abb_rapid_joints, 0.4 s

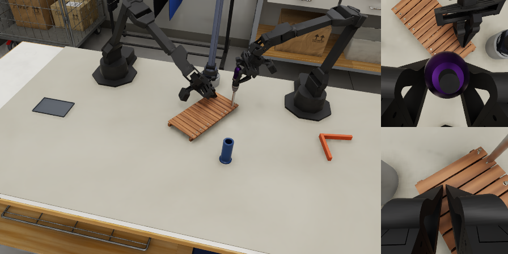R joints 69 27 100 53 39 -89, 145 45 35, -32 56 -76, 87 50 0, 4. L joints 68 -14 121 4 47 -9, 187 130 162, 12 -43 -90, -97 -26 0, 29. Camera 1261 138 887, -72 -12 -69, -21 98 4
T_ROB_R: MoveAbsJ [69.4,26.7,99.7,53.1,38.5,-89.1], vmax, fine, tool0;
T_ROB_R: g_MoveTo 4.1;
T_ROB_L: MoveAbsJ [67.7,-13.6,120.7,4.3,47.0,-9.5], vmax, fine, tool0;
T_ROB_L: g_MoveTo 29.2;

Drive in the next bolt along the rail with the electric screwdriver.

T_ROB_L: MoveAbsJ [67.8,-13.3,120.7,4.5,47.0,-10.0], vmax, fine, tool0;
T_ROB_L: g_MoveTo 25.1;
